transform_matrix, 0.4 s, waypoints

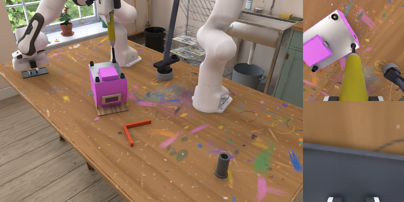R 561 -589 17, 0 0 -100, -99 11 0, 25. L 328 -50 410, -1 1 -100, -82 -57 0, 33. Camera 1031 974 735, -58 -61 -54, -73 69 0
right matrix: -0.108 -0.994 0.003 0.561 -0.994 0.108 0.001 -0.589 -0.001 -0.003 -1.000 0.017; gripper: 0.025
left matrix: 0.566 -0.824 -0.010 0.328 -0.824 -0.566 0.013 -0.050 -0.016 0.001 -1.000 0.410; gripper: 0.033

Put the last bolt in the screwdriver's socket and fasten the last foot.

right matrix: -0.107 -0.994 0.003 0.561 -0.994 0.107 0.001 -0.589 -0.001 -0.003 -1.000 0.018
left matrix: 0.566 -0.824 -0.010 0.330 -0.824 -0.566 0.013 -0.050 -0.016 0.001 -1.000 0.406; gripper: 0.000
